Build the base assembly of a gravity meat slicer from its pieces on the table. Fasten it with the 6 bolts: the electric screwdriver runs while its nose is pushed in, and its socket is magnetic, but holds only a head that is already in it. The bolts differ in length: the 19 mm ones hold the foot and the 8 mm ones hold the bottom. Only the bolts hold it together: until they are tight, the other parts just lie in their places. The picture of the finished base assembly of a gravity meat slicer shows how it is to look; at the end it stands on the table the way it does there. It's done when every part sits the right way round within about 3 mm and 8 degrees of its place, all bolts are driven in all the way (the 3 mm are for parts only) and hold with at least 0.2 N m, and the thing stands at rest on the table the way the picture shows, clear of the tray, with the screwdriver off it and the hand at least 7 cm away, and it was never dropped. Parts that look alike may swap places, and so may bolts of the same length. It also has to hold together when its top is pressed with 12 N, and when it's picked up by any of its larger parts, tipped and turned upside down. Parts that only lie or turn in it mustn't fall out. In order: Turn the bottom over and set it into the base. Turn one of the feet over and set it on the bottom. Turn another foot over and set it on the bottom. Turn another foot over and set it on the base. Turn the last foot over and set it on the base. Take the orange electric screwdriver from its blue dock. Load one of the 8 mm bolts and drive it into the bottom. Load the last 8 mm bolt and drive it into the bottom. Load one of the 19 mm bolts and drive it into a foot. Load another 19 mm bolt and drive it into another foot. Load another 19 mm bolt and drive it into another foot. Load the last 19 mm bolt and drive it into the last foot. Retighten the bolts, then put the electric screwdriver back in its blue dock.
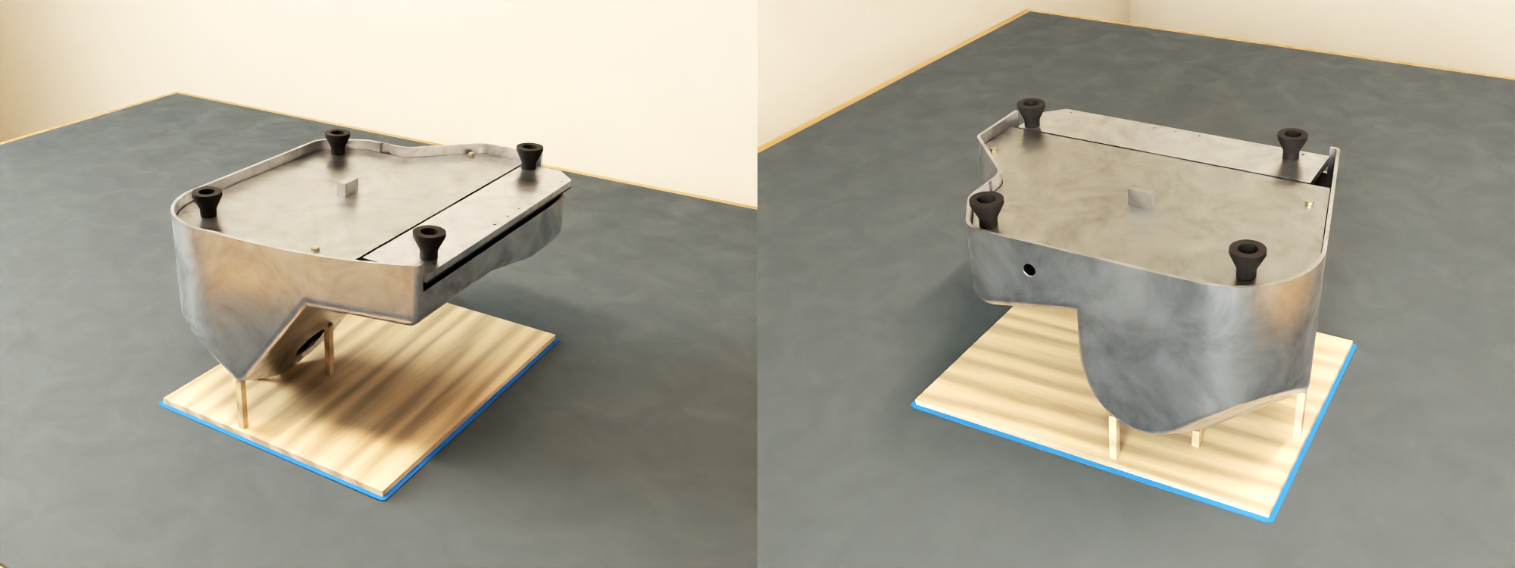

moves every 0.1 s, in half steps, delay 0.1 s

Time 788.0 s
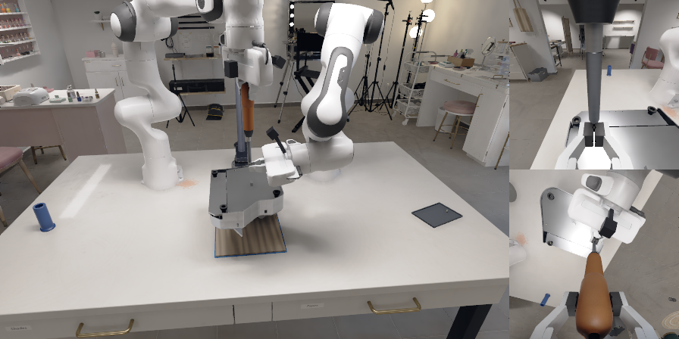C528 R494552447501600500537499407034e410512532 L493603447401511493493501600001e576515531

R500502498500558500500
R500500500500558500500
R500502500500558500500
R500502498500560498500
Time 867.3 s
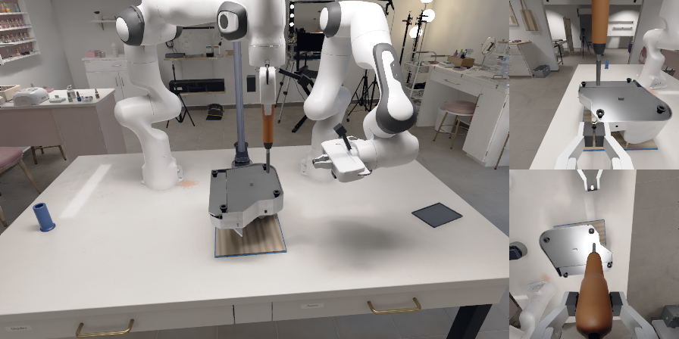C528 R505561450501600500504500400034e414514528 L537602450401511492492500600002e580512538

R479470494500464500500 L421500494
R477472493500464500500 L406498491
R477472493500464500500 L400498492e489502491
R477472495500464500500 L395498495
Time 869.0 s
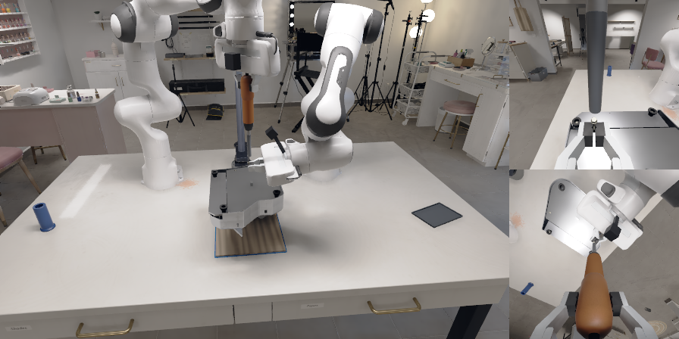C528 R493547447502600500567499426034e410512531 L492602446401511492492500600002e575515531

L500500500500500500500
hold
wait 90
R500500500
R498506498
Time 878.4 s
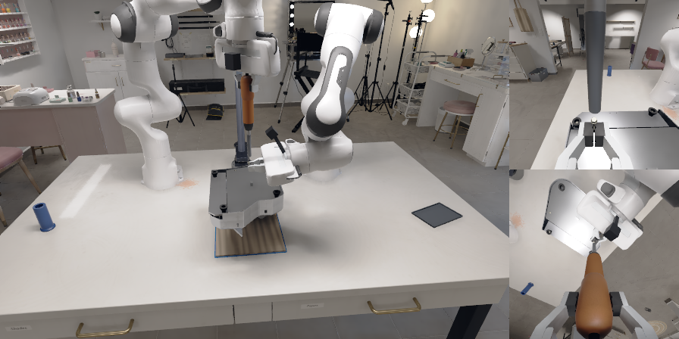C528 R493547447502600500567499426034e410512531 L492602446401511492492501600001e575515531

R496512498
R496516500
R500514502
R500508500
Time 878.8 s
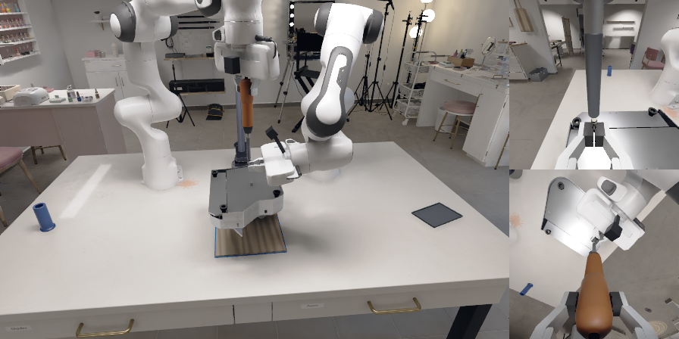C528 R493550447502600500567499426034e409512532 L492602446401511492492501600001e575515531

R500504500
R500502500
R500502500
hold
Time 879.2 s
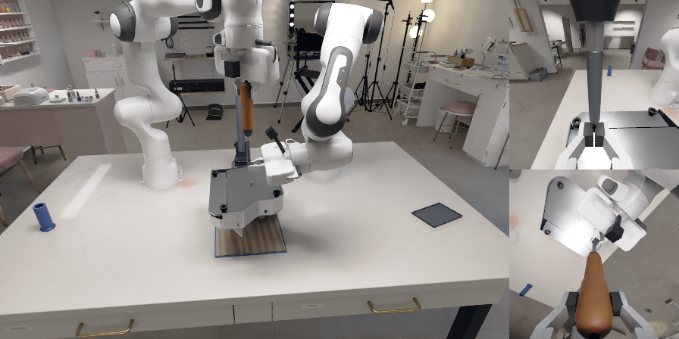C528 R493552447502600500567499426034e409512532 L492602446401511492492501600001e575515531

hold
L500498500
R500500500
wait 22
R498500500
R498500498
R496500498
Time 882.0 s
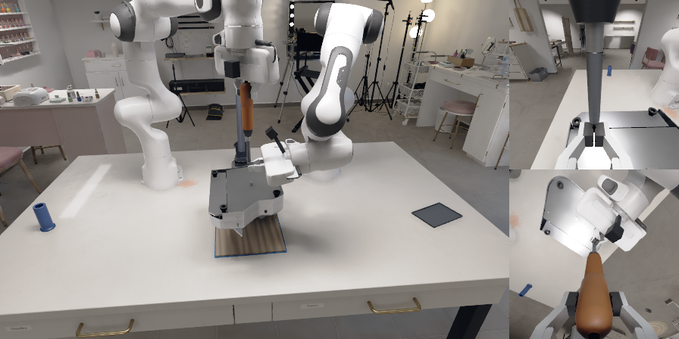C528 R493552447502600500567499426034e409512532 L492602446401511492492501600001e575515531

hold
R500500500
R502500502500502502500
R502500502500518502500
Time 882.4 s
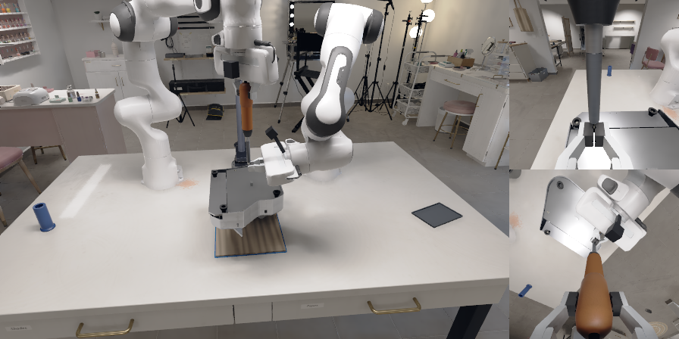C528 R493552446502600500567499425034e409512532 L492602446401511492492501600001e575515531

R502500500500538502500
R502500500500550500500
R500500500500556500500
R500500500500558500500
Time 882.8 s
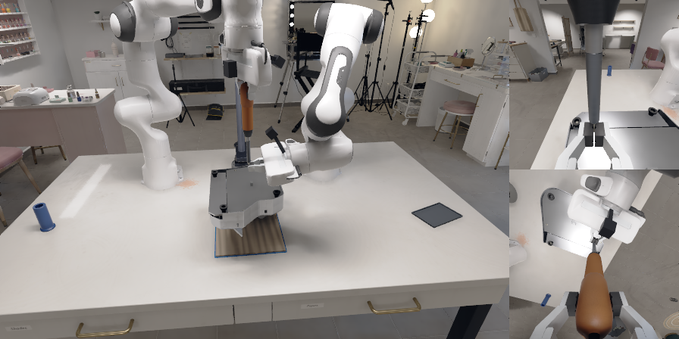C528 R493552447502600500542499409034e409512532 L492602446401511492492501600001e575515531

R500500500500558500500
R498500500500558500500
R500500500500558500500
R500502500500558500500
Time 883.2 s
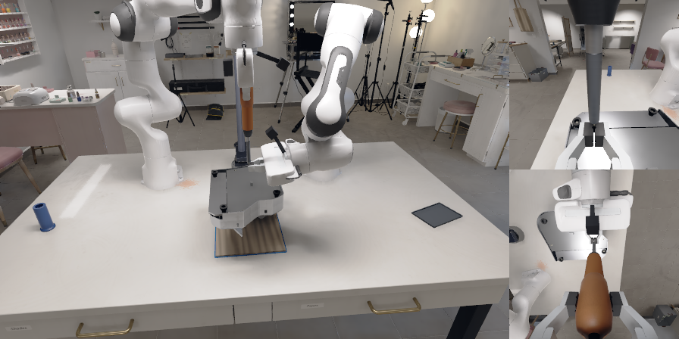C528 R493552447502600499492499400034e409512532 L492602446401511492492501600001e575515531

R500502498500558500500
R500498500500558500500
R500500500500552500500
R500500500500530500500
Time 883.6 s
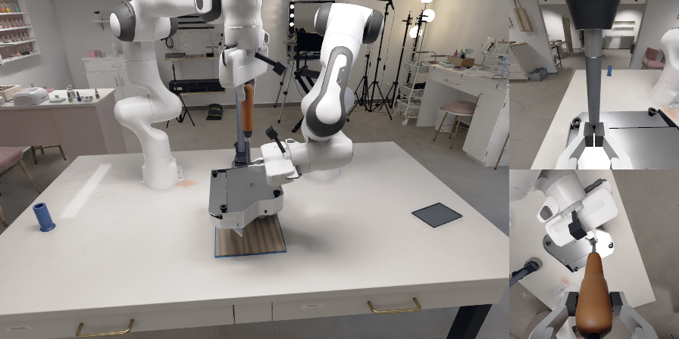C528 R493552447501600499451500413034e409512532 L492602446401511492492501600001e575515531

hold
hold
R500500500500500500500
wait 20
L500500500500500500514
L500500500500500500512
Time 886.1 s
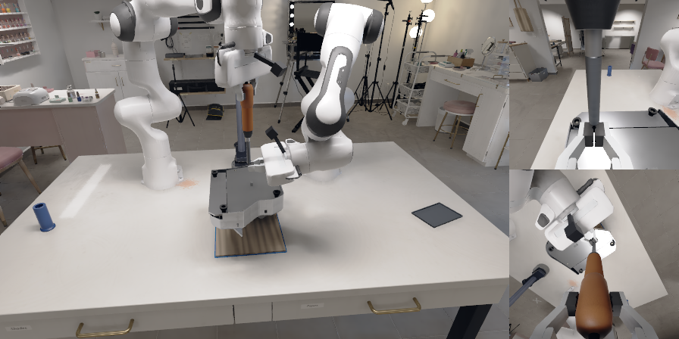C528 R493552446501600499448500415034e409512532 L492602446401511492492501600001e575515531

hold
hold
hold
hold
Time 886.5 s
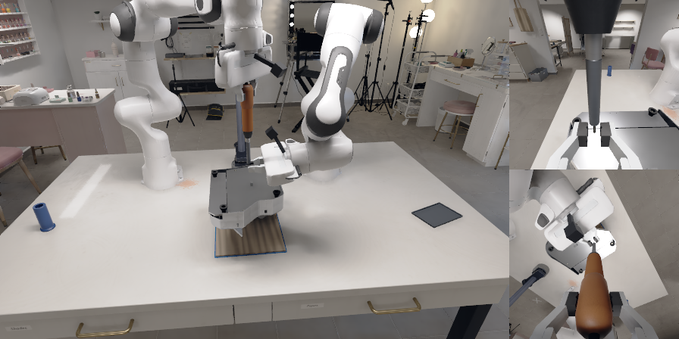C528 R493553446501600499448500415034e409512532 L492602446401511492492501600013e575515531

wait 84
R500494500 L504500500
R500482502 L516498502
R503474506500498500500 L537496504
R507478523500492500500 L561494503
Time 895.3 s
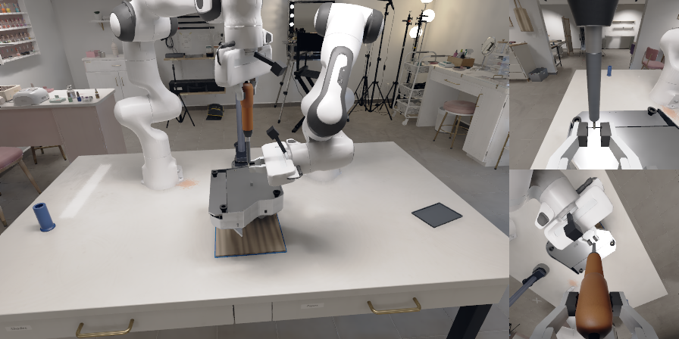C528 R493550447501600499448500415034e409512532 L495602447401511492492501600013e575514533

R514494547500484500500 L581494504
R521512570498476500500 L594494507
R524528584498472500500 L600496508
R523536590500470500500 L601498506
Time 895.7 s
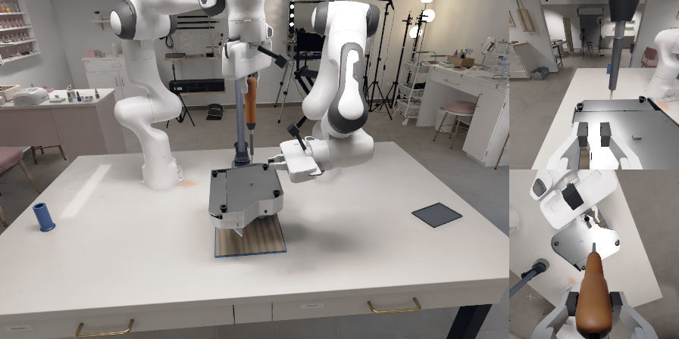C528 R495550456502600499458500409034e407510537 L510601448401511492492501600013e574512538

R523536590502468500500 L601500504
R525536590500468500500 L601502504
R525538588500470500500 L605504503
R525538590500470500500 L605502503
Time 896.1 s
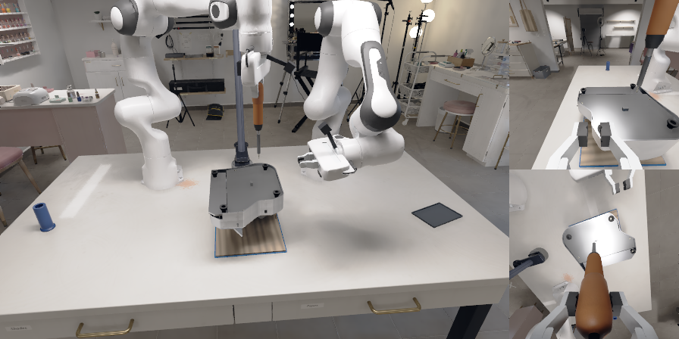C528 R501560477502600499483499401034e403509549 L534601449401511492492501600013e579512539

R525538588500470500500 L601502504
R522536578500472500500 L591504505
R515532561502478500500 L581504506
R508530533 L561502505
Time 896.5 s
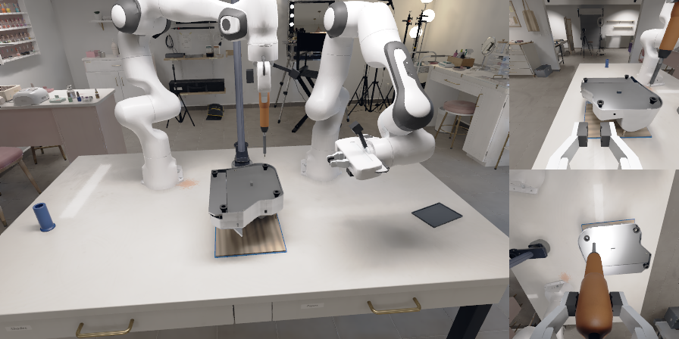C528 R506568495502600499505499400034e400509554 L555601451401511492492501600013e586513539

R504524514500496500500 L540500501
R500514502 L518500500
R500502500500500500500
hold
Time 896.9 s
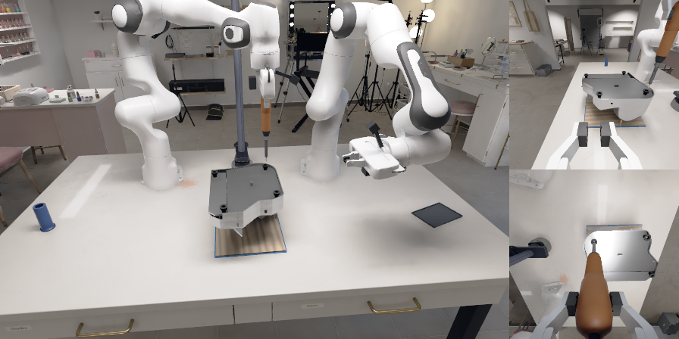C528 R507573498502600500508499400034e400509555 L563602451401511492492501600013e588514538

hold
hold
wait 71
R498502500
R496510500
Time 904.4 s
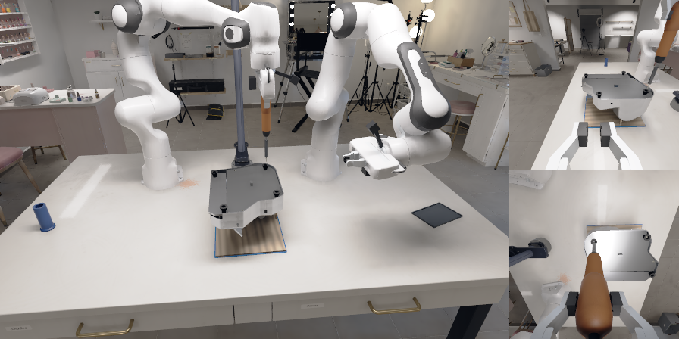C528 R507573498502600500508500400034e400509555 L562602451401511492492501600013e589514538

R494516501
R496516500
R498514500
R502512500
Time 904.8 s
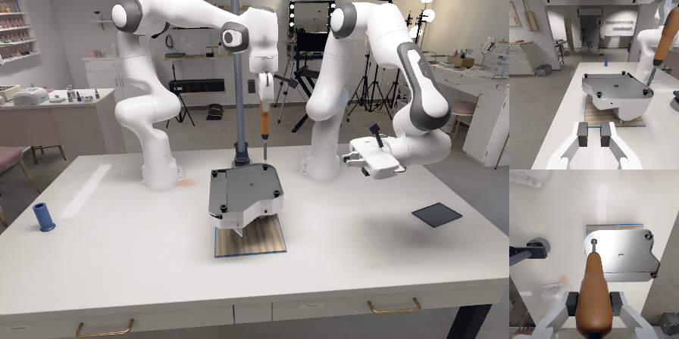C528 R506576498502600500508500400034e400509555 L562602451401511492492501600013e589514538

R502508500
R500504500
R500502500
R500502500
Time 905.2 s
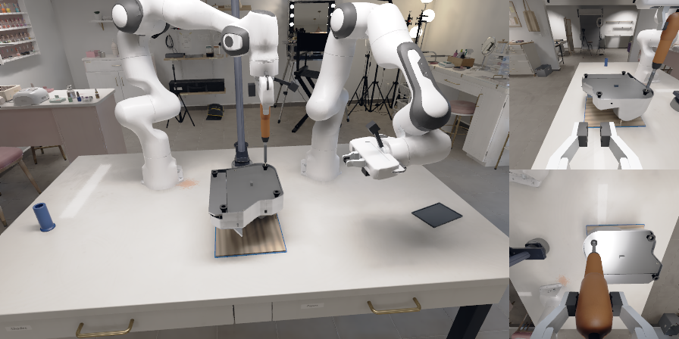C528 R506578498502600500508499400034e400509554 L562602451401511492492501600013e589514538

R498502500
hold
hold
hold
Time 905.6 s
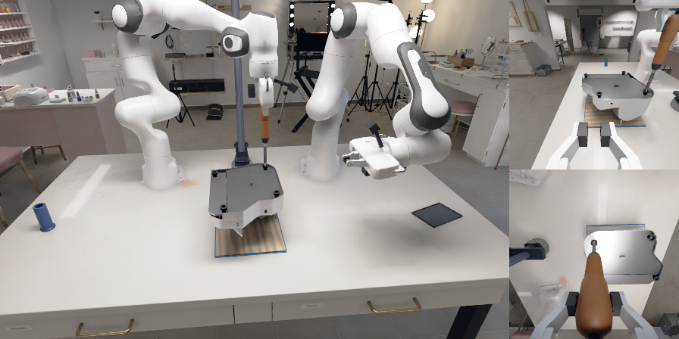C528 R506579498502600500508500400034e400509555 L562602451401511492492501600013e589514538

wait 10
R500500500
R502502500
R502502498
R502502498
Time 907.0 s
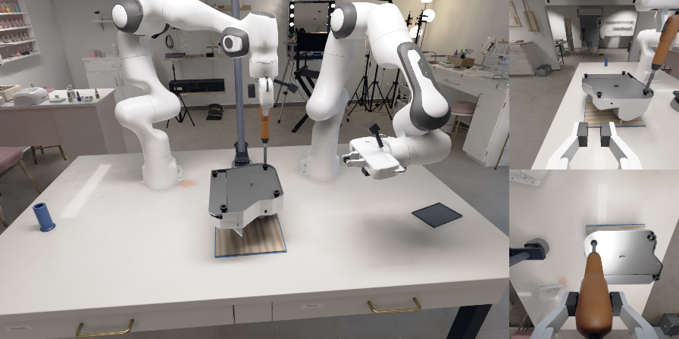C528 R506579498502600500508500400034e400509554 L562602451401511492492501600013e589514538

R502502498
R502504500
R502504500
R500502500
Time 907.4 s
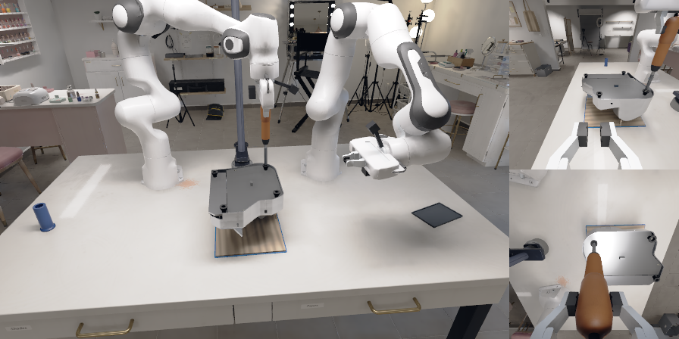C528 R506580498502600500508500400034e401509554 L562602451401511492492501600013e589514538

R500502500
R500502500
R500504500
hold
